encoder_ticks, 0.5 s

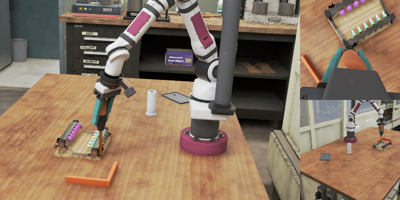R joints -35 23 113 -39 49 80, 352 158 141, 23 -19 -95, -62 -78 1, 32. Camera 150 1472 652, 3 -95 -31, -100 -5 5
1650,2310,3337,1605,2602,2958,32

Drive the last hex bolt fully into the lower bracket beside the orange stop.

1651,2302,3335,1608,2610,2943,0
